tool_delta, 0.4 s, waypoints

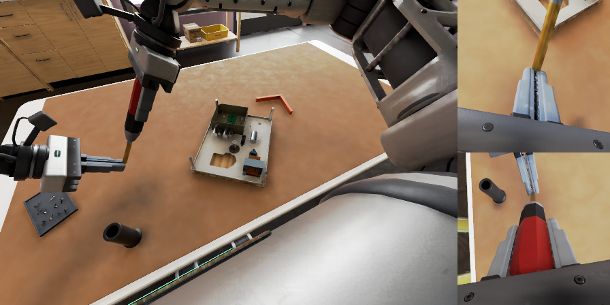R -181 210 259, -49 82 -29, -51 0 86, 31. L -272 336 204, 63 69 36, 50 -1 -86, 2. Base. Head -25 54. Camera 1249, 0 81 59, 100 0 0

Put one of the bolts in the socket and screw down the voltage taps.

R500499503501500500469 L504500500500502500515 B500500500 E501500
